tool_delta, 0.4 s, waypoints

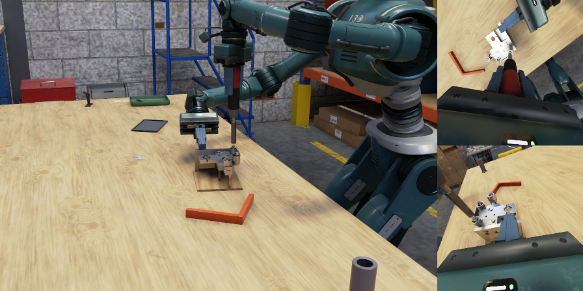R -41 422 1308, 13 37 -92, -99 0 -13, 0. L 43 263 1294, 1 100 0, 62 -1 78, 31. Base. Camera 1267, 0 31 95, 100 -1 0

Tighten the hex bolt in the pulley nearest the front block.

R495500501500499500500 L500500499500500500469
